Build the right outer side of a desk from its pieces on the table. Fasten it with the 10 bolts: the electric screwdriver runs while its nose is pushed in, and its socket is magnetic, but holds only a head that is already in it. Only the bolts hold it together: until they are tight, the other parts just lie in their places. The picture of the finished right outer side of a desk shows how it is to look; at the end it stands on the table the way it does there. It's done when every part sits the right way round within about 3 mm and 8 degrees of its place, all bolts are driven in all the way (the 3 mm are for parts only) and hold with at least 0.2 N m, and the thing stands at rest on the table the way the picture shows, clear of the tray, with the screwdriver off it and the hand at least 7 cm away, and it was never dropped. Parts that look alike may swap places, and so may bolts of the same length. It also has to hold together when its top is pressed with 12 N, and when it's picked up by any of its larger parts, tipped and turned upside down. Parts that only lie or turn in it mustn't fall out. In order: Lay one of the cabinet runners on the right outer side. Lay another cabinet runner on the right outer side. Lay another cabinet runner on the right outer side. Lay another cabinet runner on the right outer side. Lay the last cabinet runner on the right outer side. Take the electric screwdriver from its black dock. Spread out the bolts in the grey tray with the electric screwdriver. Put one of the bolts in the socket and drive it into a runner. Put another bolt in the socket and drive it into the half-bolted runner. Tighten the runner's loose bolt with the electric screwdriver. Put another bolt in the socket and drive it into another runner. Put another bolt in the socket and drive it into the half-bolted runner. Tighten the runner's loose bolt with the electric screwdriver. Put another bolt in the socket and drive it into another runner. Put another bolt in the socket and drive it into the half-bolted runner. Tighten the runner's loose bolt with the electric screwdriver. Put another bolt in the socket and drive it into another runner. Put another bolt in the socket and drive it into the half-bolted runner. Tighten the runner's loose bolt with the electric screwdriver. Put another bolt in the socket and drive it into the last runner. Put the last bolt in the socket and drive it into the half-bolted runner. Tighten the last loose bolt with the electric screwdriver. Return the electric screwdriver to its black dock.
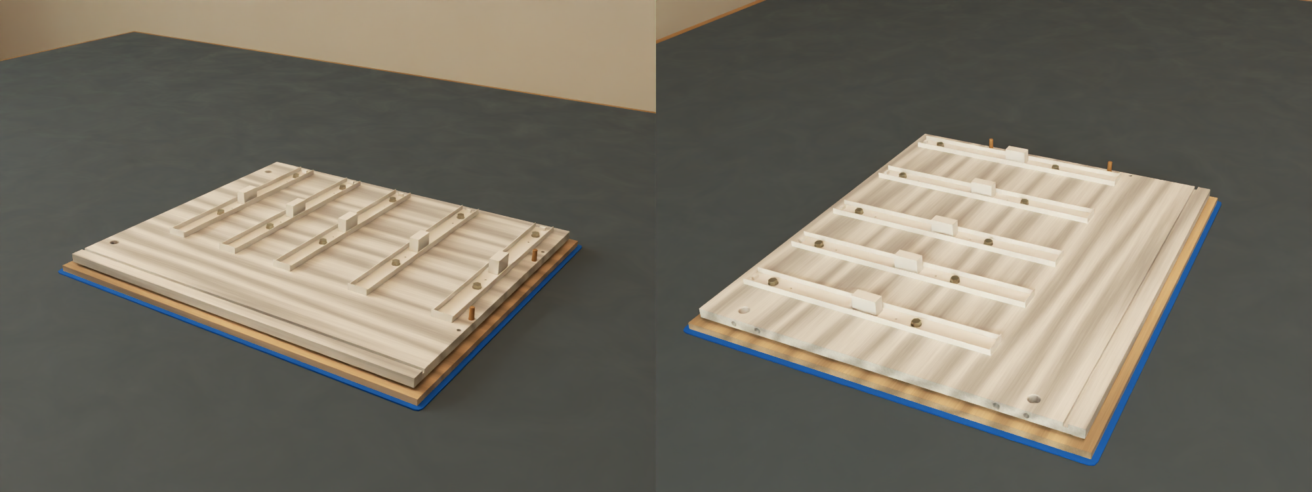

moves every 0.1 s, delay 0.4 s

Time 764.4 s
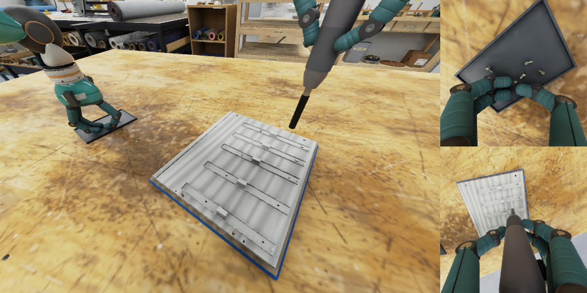C545 R529506305502600497580496440021t500482643i512520646m488519646e590445266 L412569337500600500597500523006t500512629i512489630m488489630e377480279 E515545

R489496501500490500500 Li500499501
R497498501
Lt500501501
R500499500
Lm500498501
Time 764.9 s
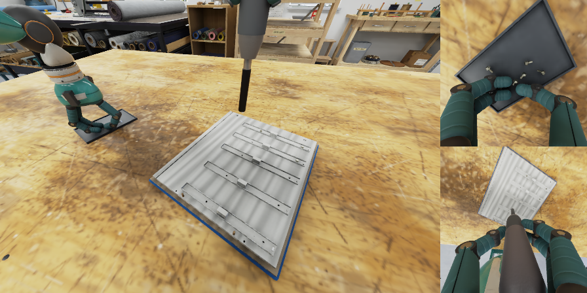C545 R507498303504600498600496498021t500482643i512520645m488519646e572442273 L412569337500600500597500523006t500512629i512489630m488489630e377480279 E515545

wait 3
Lt500501502
Li500498502m500498502
hold
hold
Lm500499501
Lt500502501
hold
Li500499501
hold
